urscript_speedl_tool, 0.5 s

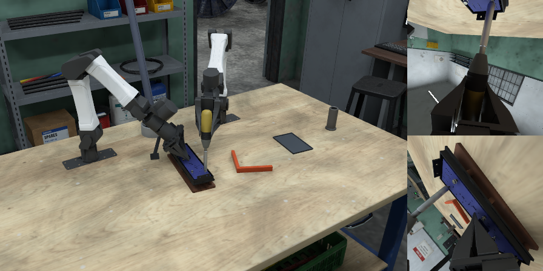R -57 795 1295, 71 70 1, -69 70 19, 0. L 11 667 1245, -12 17 -98, 99 0 -12, 36. Camera 853, 0 48 88, 100 0 0

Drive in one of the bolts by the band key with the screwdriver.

speedl(in_tool([0.000, 0.000, 0.000, 0.00, 0.00, 0.00]), a=5) # right
rq_move(255) # right
speedl(in_tool([-0.007, 0.000, 0.027, 0.00, 0.20, 0.00]), a=5) # left
rq_move(166) # left
